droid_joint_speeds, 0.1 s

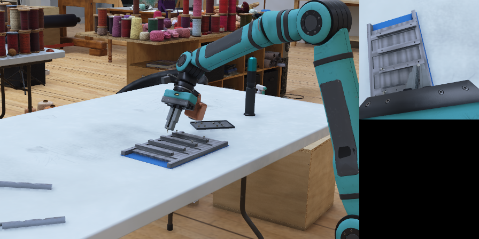R joints 14 15 100 32 73 69, 763 -53 56, 2 51 -86, 100 -6 -1, 6. Base. Camera -322 1526 572, 54 -81 -25, -83 -56 2

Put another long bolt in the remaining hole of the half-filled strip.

[-0.02, 0.00, 0.02, 0.01, -0.03, 0.01, 1.00, 0.000, 0.000, 0.00]
